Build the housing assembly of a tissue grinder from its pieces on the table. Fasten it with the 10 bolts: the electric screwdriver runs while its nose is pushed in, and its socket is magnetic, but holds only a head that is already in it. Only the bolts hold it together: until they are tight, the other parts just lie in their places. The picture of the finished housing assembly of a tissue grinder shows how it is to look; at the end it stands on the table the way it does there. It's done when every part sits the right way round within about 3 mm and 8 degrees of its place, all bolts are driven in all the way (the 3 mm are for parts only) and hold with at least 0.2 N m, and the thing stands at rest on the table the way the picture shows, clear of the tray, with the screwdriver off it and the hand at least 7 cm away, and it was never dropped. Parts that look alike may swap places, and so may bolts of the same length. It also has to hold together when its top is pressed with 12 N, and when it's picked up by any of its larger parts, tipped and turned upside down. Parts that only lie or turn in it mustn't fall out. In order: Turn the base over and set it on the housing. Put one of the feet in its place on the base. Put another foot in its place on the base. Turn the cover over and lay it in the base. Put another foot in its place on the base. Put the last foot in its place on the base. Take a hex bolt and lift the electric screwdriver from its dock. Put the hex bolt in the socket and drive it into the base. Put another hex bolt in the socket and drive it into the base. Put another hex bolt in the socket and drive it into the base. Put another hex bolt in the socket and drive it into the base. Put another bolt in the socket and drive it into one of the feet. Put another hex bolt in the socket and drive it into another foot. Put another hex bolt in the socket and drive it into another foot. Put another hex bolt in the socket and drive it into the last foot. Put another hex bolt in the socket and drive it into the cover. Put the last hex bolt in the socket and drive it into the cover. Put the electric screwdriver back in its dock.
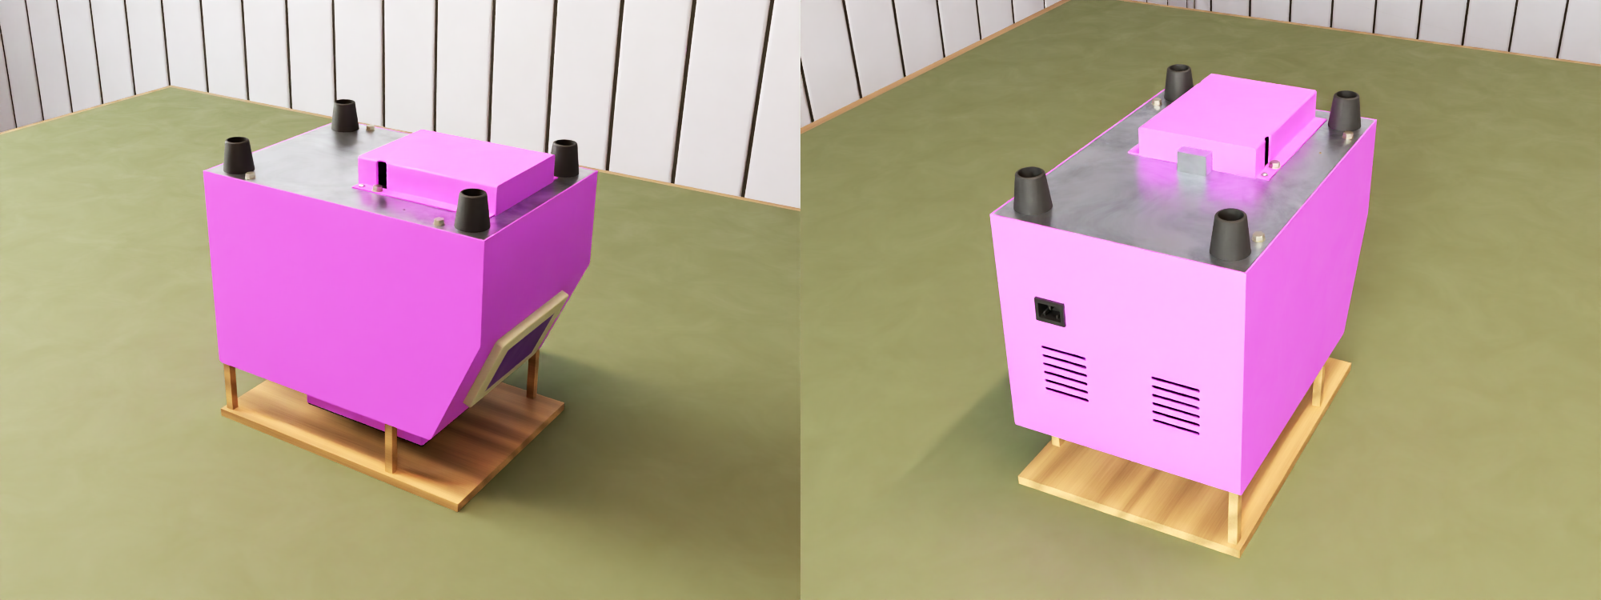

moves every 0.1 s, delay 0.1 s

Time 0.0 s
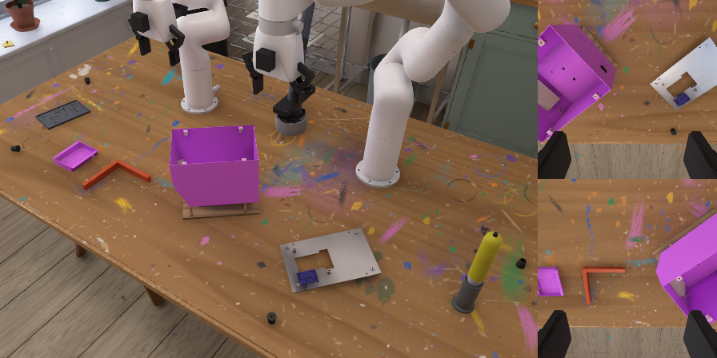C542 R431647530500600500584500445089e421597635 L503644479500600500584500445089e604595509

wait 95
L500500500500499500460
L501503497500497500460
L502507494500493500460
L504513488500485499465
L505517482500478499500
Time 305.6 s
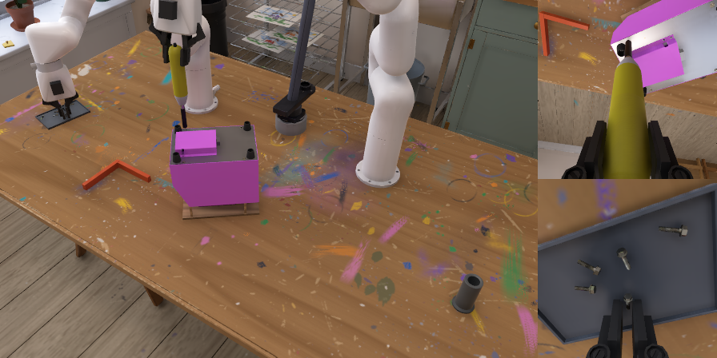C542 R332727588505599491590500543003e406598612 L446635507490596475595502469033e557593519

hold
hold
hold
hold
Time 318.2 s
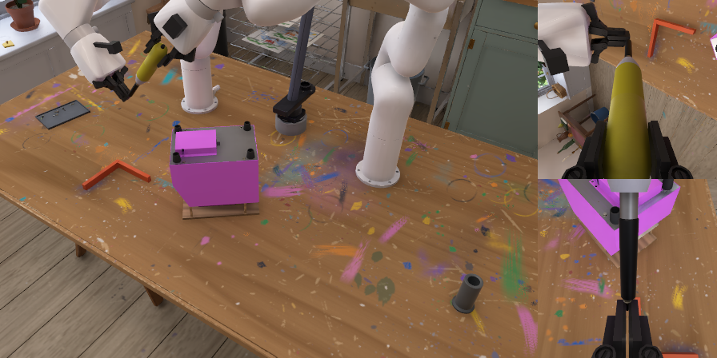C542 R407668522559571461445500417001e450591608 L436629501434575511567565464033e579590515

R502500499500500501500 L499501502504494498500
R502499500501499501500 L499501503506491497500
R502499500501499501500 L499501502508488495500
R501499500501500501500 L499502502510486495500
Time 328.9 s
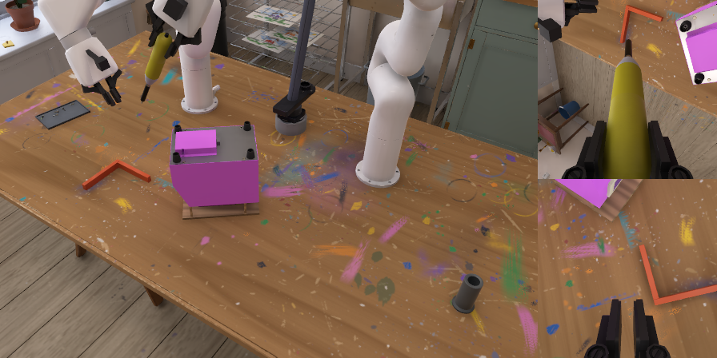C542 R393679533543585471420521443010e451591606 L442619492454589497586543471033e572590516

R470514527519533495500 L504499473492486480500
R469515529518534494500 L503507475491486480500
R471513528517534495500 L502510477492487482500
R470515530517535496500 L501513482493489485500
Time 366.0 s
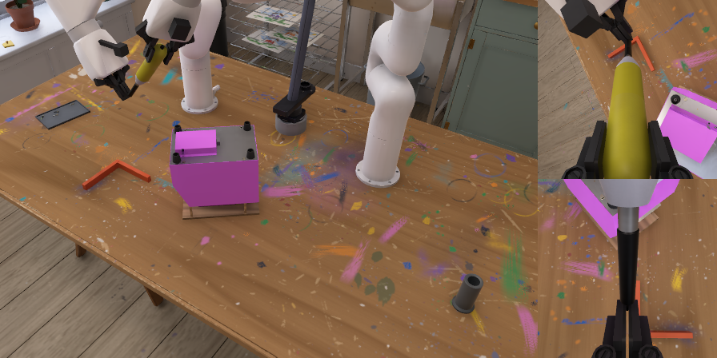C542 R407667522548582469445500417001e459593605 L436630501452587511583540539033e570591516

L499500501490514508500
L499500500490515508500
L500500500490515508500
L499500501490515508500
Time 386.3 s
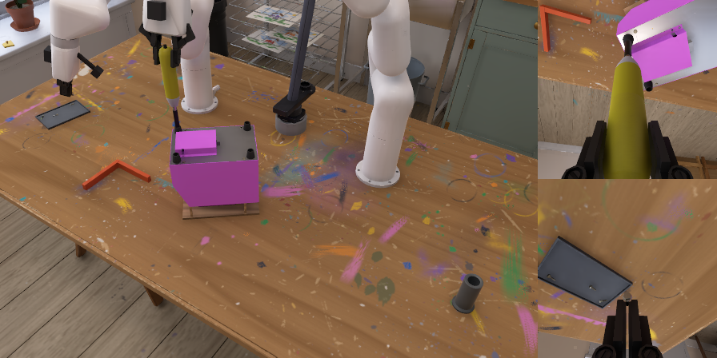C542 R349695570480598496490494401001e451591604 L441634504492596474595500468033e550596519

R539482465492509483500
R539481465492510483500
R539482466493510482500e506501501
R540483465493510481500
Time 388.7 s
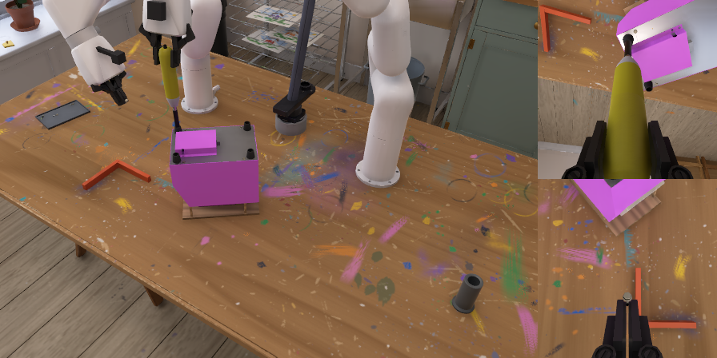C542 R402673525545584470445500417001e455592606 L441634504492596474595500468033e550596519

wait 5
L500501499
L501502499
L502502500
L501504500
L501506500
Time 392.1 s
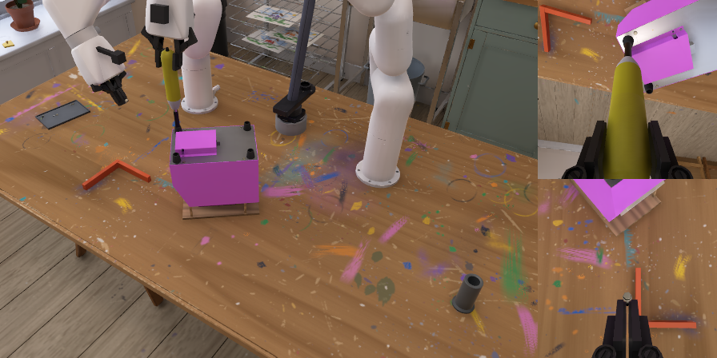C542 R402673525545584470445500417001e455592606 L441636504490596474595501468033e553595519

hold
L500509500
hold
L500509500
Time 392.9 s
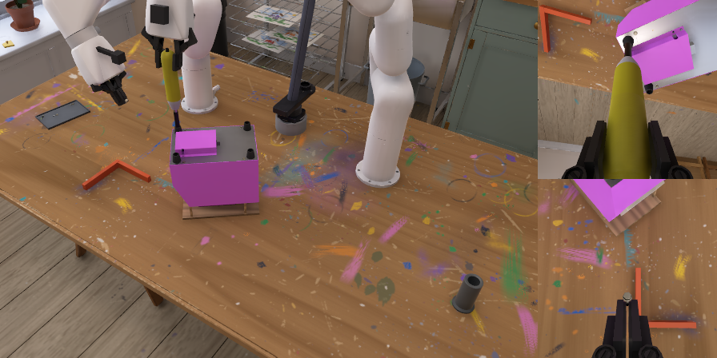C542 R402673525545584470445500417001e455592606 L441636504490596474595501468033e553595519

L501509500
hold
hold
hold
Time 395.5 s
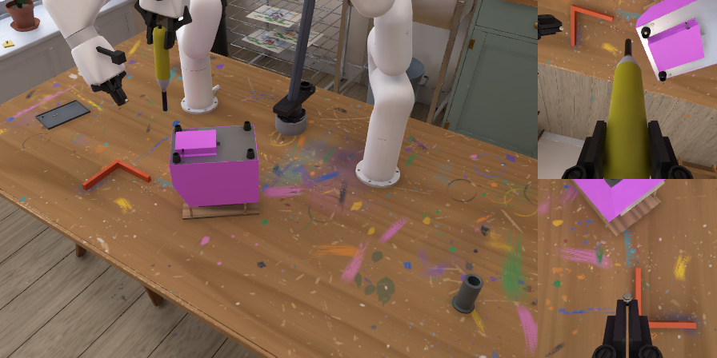C542 R402673525545584470445500417001e455592606 L438621504478596481593515465033e552595518

L496507494513507524500
L499512495513507524500
L500515495512506521500
L500515496510505518500
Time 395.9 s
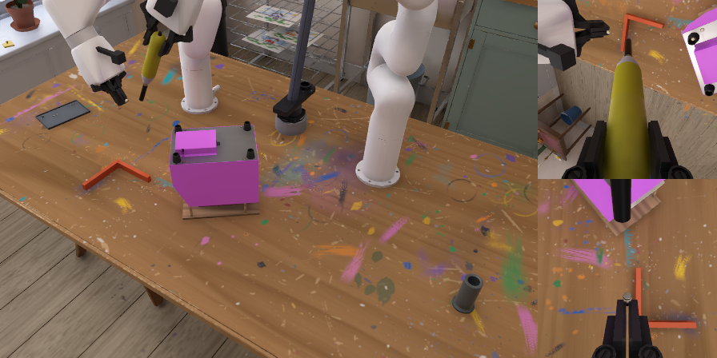C542 R402673525546584470445500417001e455592606 L436625503447585501578549462033e571590517

L500511496506503513500
L501507497504502508500
L500502499502501504500
hold
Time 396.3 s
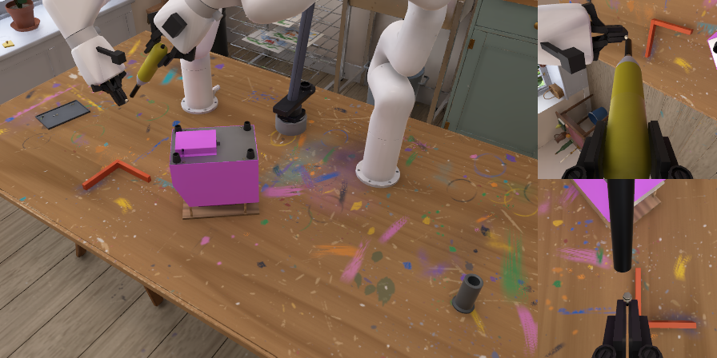C542 R402673525545584470445500417001e455592606 L436630502435575510568564464033e579590517

hold
L501499501
hold
hold
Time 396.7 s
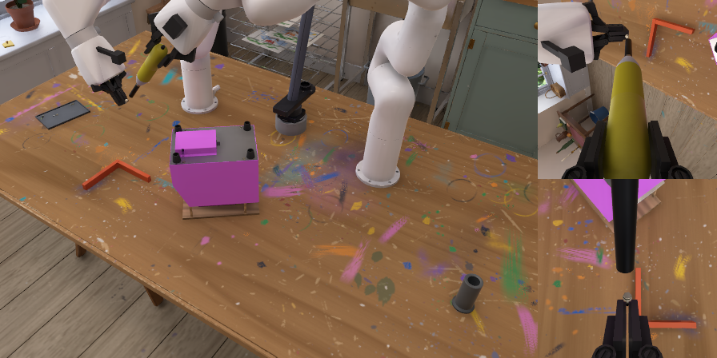C542 R402673525545584470445500417001e455592606 L436630502435575510568564464033e579590517

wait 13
R500499499
R501498499
R502496498
R504495498
R505494497
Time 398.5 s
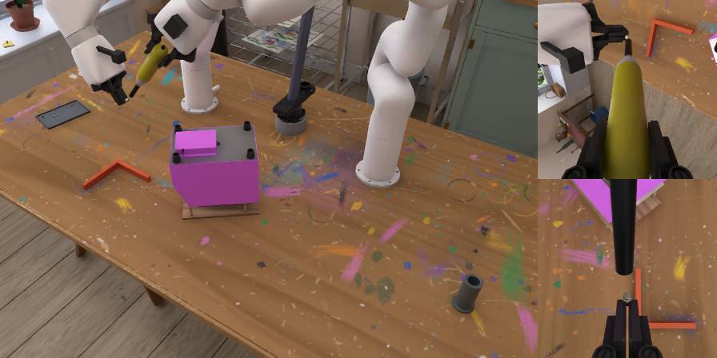C542 R403673524546584470445500417001e456592606 L436630502435575510568564464033e579590517

R506493497
R505494496
R504495497
R503497498
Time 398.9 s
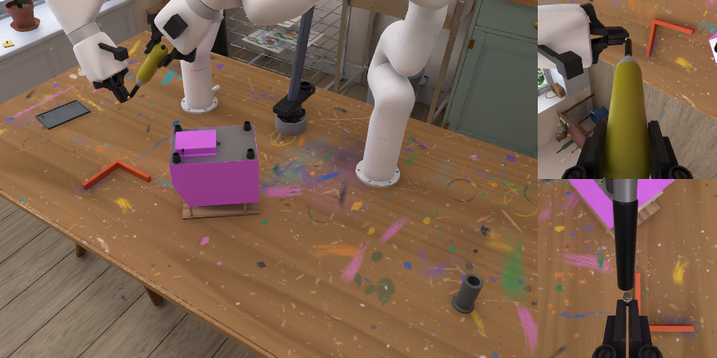C542 R405670523545584470445500417001e457592607 L436630502435575510568564464033e579590517

R502496499
R502497499
R502497499
R502498499 L500500500501500501500
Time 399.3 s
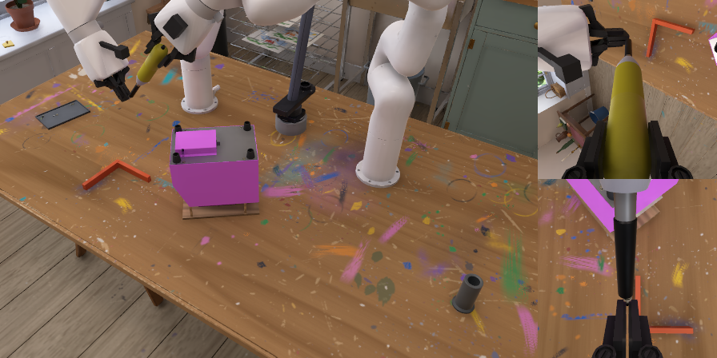C542 R406669522545584470445500417001e458592607 L436630502435575510568564464033e579590517

R501498499
hold
R502499499 L499500502
R502500499500500500500 L498500502502498499500
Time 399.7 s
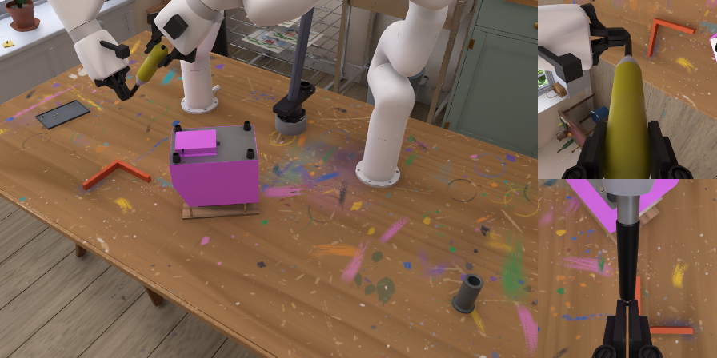C542 R406668522545584470445500417001e458592607 L436629501434574511567565464033e579590517

R502500499500500501500 L498501502504494498500
R501500499501500501500 L499502502507490497500
R502499499501500501500 L499501501509487495500
R502498499501499502500 L499501500510486494500
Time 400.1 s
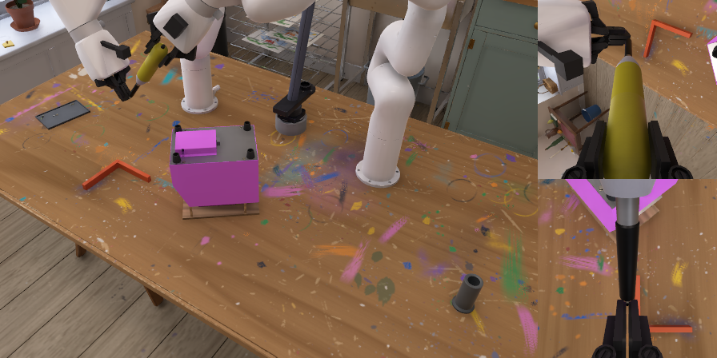C542 R406668522544585471444500417001e459593608 L436629501437577509574563475033e578590517

R501498500501499502500 L498501501511485494500
R501499499501500502500 L499502501511484494500
R501499499501500501500 L499501501511485494500
R502499500502500501500 L499501501510484494500
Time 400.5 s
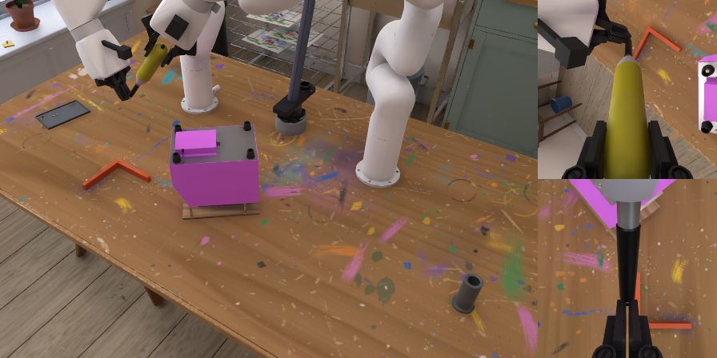C542 R406668522541587472445500417001e460593608 L436630501442581508581558497033e575590517

R501499500502500502500 L499500501511485494500
L499501500511484494500
R500498500501499502500 L499500500511484494500
R500499500502499503500 L499500501510484494500
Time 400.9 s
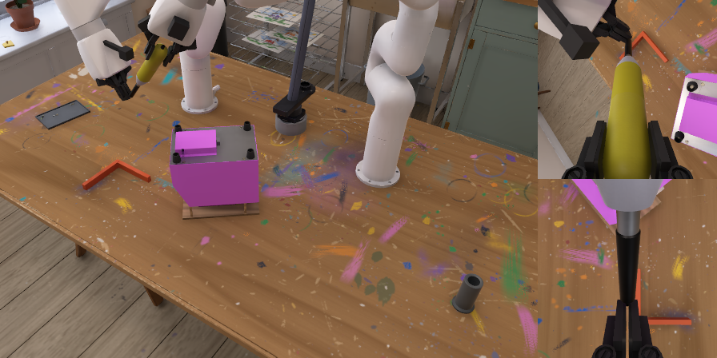C542 R407668522539588474445500417001e461593608 L436630501449586508585548523033e572590517

R500498499502500503500 L500500500510484494500
R501499500502500503500e506502498 L500500500510484494500
R500499500502500503500 L499500500511484494500
R500499501502500503500 L499500500511485494500
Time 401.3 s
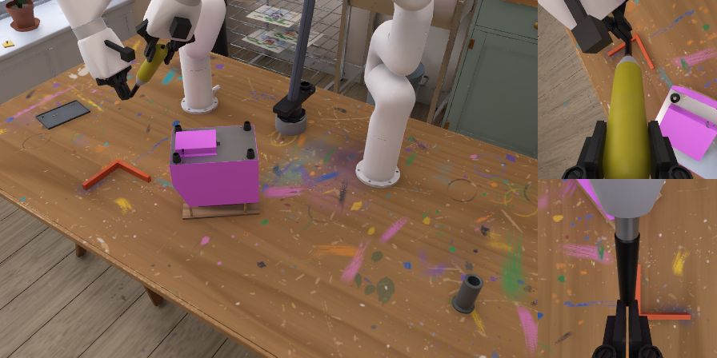C542 R407668522535591477445500417001e462593608 L437630502456589510581535548033e568591516

L499500500511484494500
R500499500500500501500 L499499500510484494500
L499500500510485493500
L499500499510485494500
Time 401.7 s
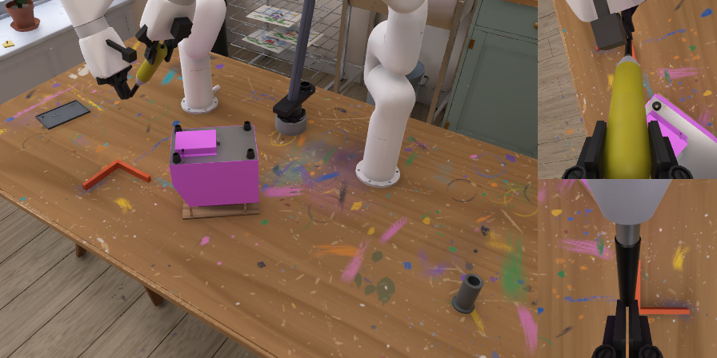C542 R406667522532592478445500417001e464594608 L436630502462591515571518568033e563592515

L499500499510485494500
L499500499508487495500
L500500499506491497500
L500500499503494498500
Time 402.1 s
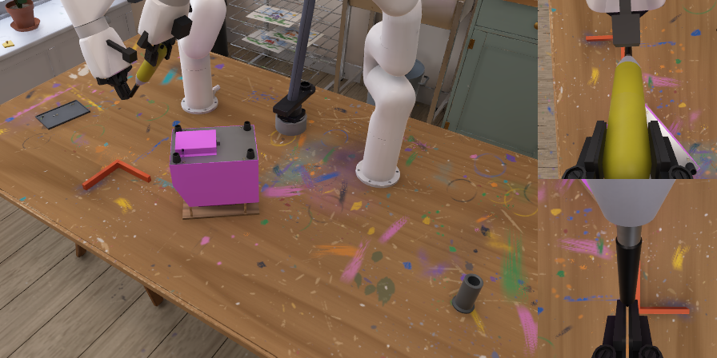C542 R406667522532592478445500417001e464594608 L436630502467592521555501583033e559593514

hold
hold
hold
hold
hold
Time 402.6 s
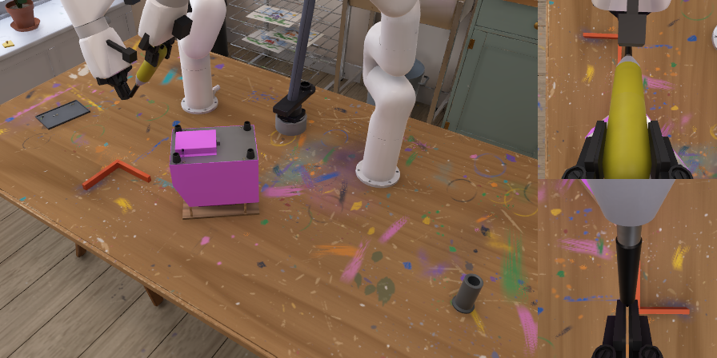C542 R407667522532592478445500417001e464594608 L436630502468592522553498585033e558593514

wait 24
R501500500500500500514
R501500500500500500504
hold
R498502501 L500497501
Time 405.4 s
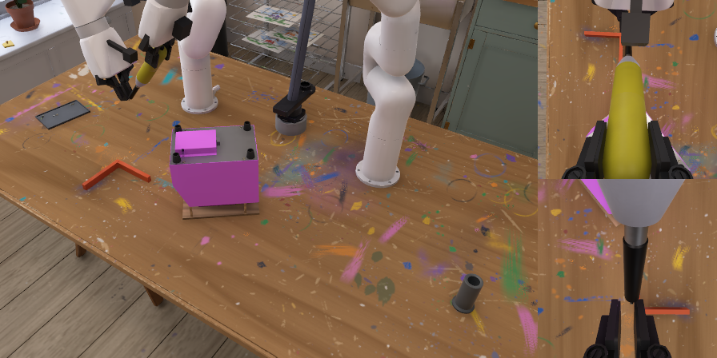C542 R407667522532592478445500417009e464594608 L436631501468592521552499585033e558593514

R497504502 L502495499
R496507503 L504493498501500501500
R494509504 L506491497500501501500
R489513508 L510488496498503500500
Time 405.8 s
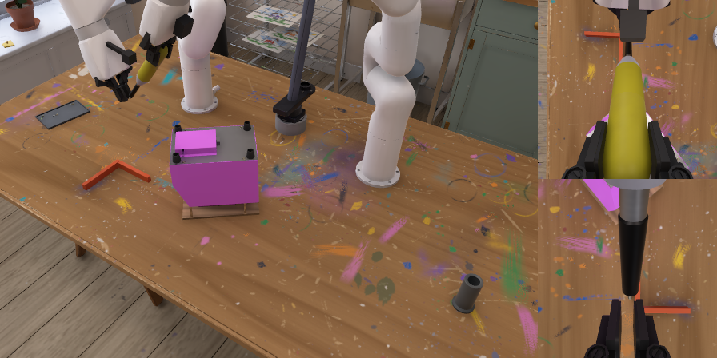C542 R406669523532592478445500417010e463594607 L437629501468592521552499585033e559593514

R483515513 L515485497495505500500
R477518518 L521482497492509500500
R472519521 L525483499490513499500
R466519526 L529485500487517497500
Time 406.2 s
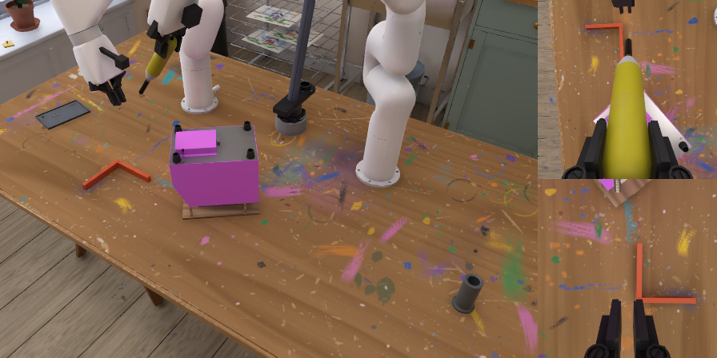C542 R396677530533592478445500417010e458592606 L446623500472595515563507577033e564592515

R464515528501501500500 L532486501485520497500
R462515529502504500500e479497493 L535490503484522496500
R464515525503508499500 L535493505484521495500
R468514521505515498500 L534497508485522493500
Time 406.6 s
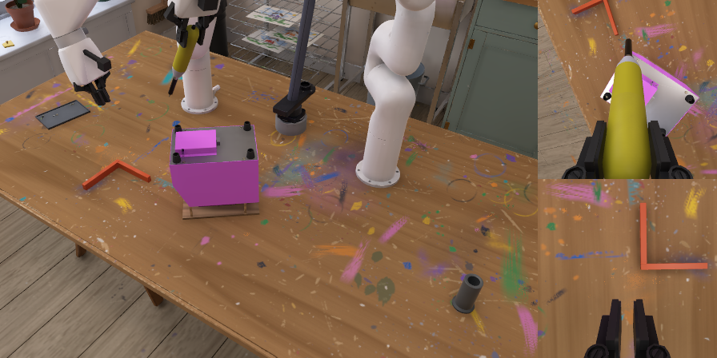C542 R383683540532592479442502419010e451591605 L458619500479598502581516557033e570591517

R474511519508521498500 L532498508486522492500
R480509516510528497500 L532501508486522491500e518500500
R483508515512533497500 L531503511486522491500
R485507513512535496500 L529507512488520491500
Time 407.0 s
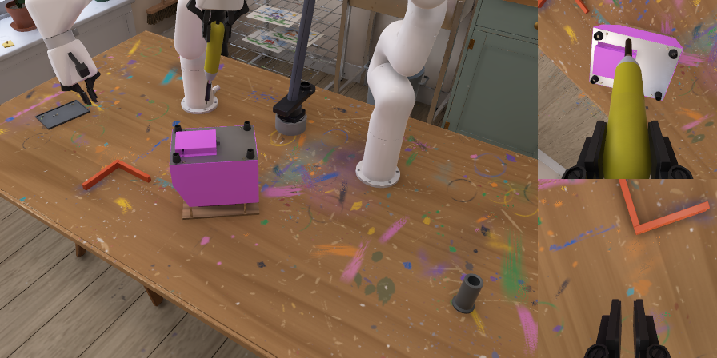C542 R372688547530593479419513443010e444590603 L471618504488598487596515525033e578590518

R484507512512537496500 L528511512489519491500
R484506511511537496500 L523512510492515492500
R485506511511536496500 L518510507494511494500
R485508511511537496500 L513508504496507496500
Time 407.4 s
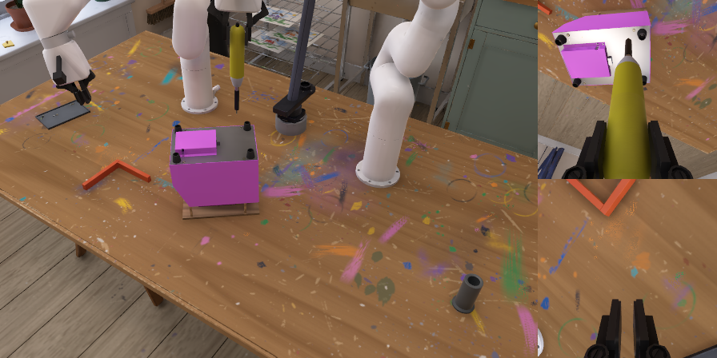C542 R365691553525595481403525501010e441590603 L483624508496596474600504498033e587591519

R485509511511537496500 L509505503498504497500
R486508510510537497500 L504502501
R486507511509537497500 L501500500
R486507512508537497500
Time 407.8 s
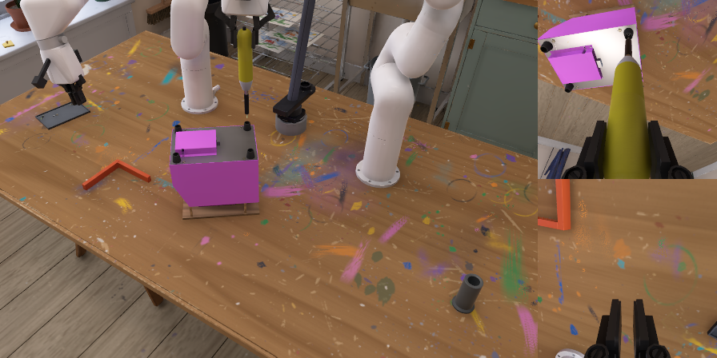C542 R360694557521596483416527548010e438590603 L485625509497596472600501494033e589591519

R485507513508538497500
R485508513508538498500
R484508512508538498500
R485507512507538497500
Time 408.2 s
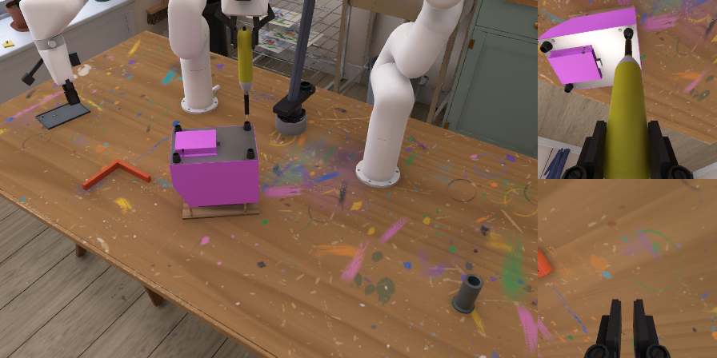C542 R353697563516598485462520590010e434591604 L485625509498596472600501494033e589591519

R486507512507538497500
R485508512507538498500
R485509511506538498500
R485508511505538499500
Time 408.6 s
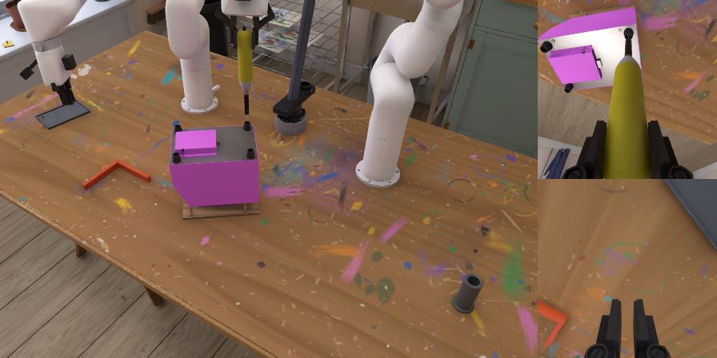C542 R346701568512598487516511598010e429591604 L485625509497596472600501494033e589591519

R486507510505538499500
R486508510505538499500
R486509512504538499500
R486509511503538499500
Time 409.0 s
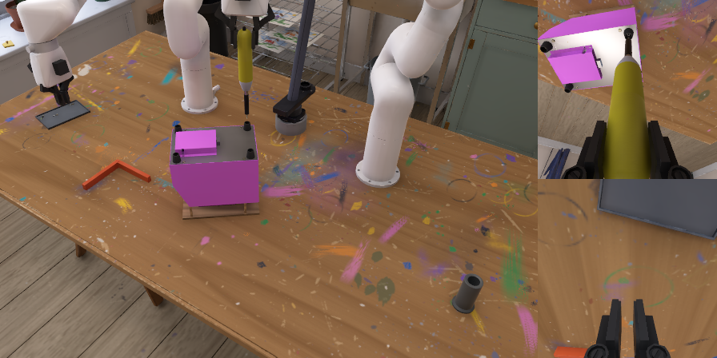C542 R341704572507599488559505580010e426592605 L485625509497596472600501494033e589591519

R486509511503539499500
R486509511503539499500
R486508512502538499500e489503506
R486508512502538499500
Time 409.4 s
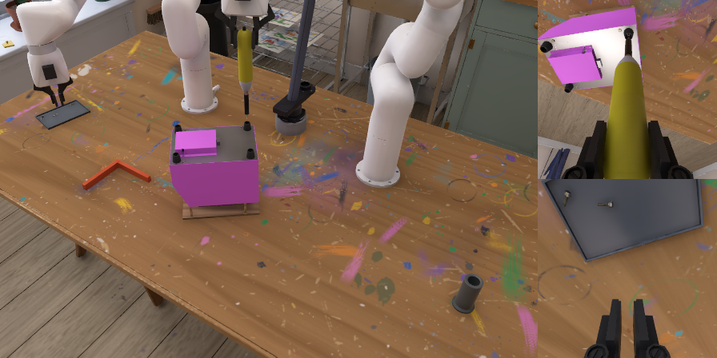C542 R335707576503599490593501537010e422592606 L485625509497596472600501494033e589591519

R486508513502539500500
R486509511501538500500
R486510512500538500500
R486512511500539501500
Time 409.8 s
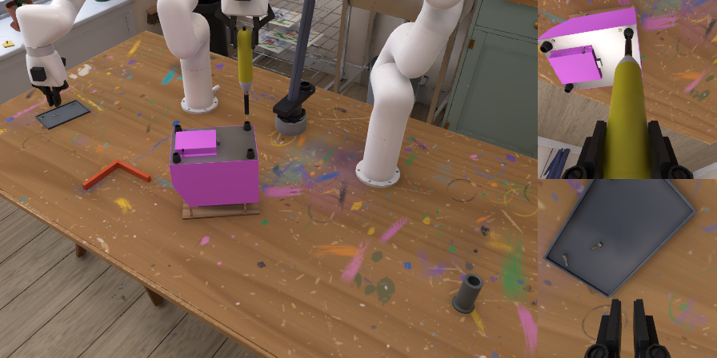C542 R329711581499600491598500482010e417594608 L485625509497596472600501494033e589591519

R487512509500538501500
R488514510500537500500
R488513511499533501500
R490513507499527501500e487506503
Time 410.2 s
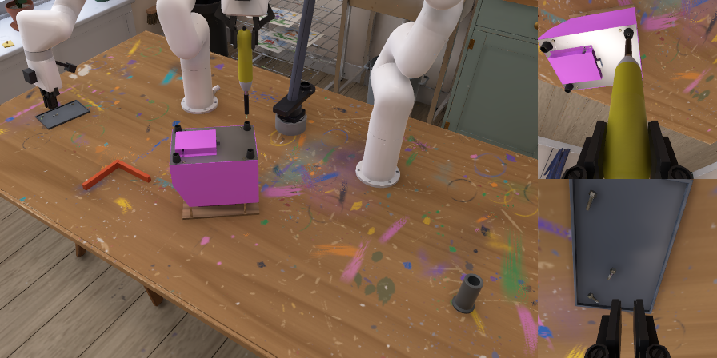C542 R324716586494600493575500434010e412596608 L485625509497596472600501494033e589591519

R491512506499520501500
R493509504500512501500
R495505503500506500500
R498502502500503500500
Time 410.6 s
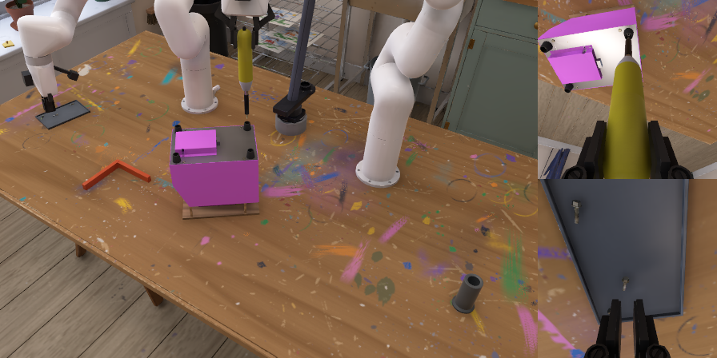C542 R321721588492599494556500417010e407598609 L485625509498596472600501494033e589591519

hold
hold
hold
hold
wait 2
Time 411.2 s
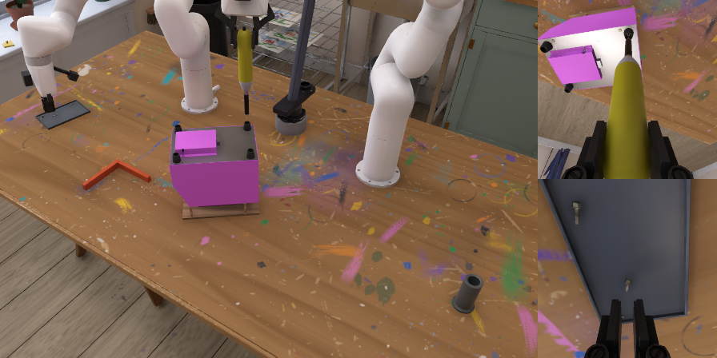C542 R320721588492599494554500416010e406598609 L485625509498596472600501494033e589591519

hold
hold
hold
hold
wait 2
